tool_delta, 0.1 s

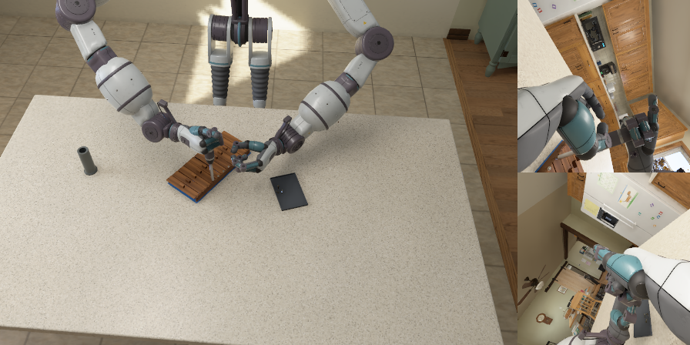R -84 1122 1083, 96 -6 27, 27 2 -96, 0, tips 85 117 98, 32 44 80, 7 43 72. L -84 1196 1052, -97 -22 -7, -5 -7 100, 1, tips 24 -43 133, 27 -73 136, 9 -54 93. Base. Camera 1376, 1 77 63, 100 -1 0

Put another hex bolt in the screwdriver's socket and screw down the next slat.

R499499500500499500500t498501500i500502496m500504497 L500500500500500500499t500500500i500500500m499500500 B500500500
